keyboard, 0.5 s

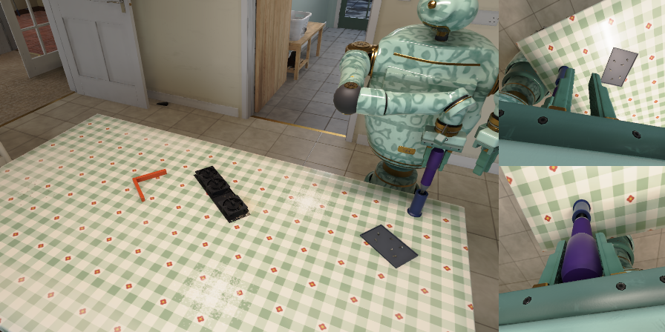R 582 616 876, 0 100 0, -91 0 41, 37. L 623 527 734, 0 100 0, -86 0 -50, 21. Base. Camera 821, 0 58 81, 100 -1 0

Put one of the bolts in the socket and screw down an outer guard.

R> a10 r83 w2 x10
